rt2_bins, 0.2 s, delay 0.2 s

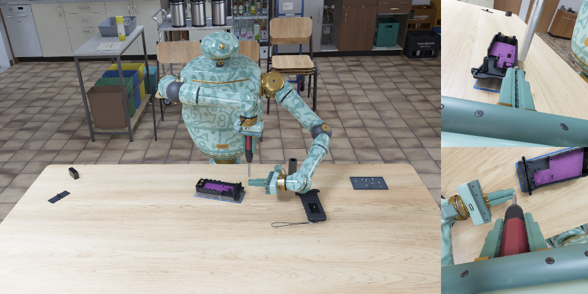R 430 129 233, -2 1 -100, -26 -96 0, 30. L 433 137 69, -26 -95 -16, -97 26 0, 2. Base. Camera 1936 128 1078, -87 -7 -48, -6 100 -4

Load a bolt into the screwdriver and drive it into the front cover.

0 130 127 126 128 128 128 255 128 128 128 128 128 128 254 128 128 128
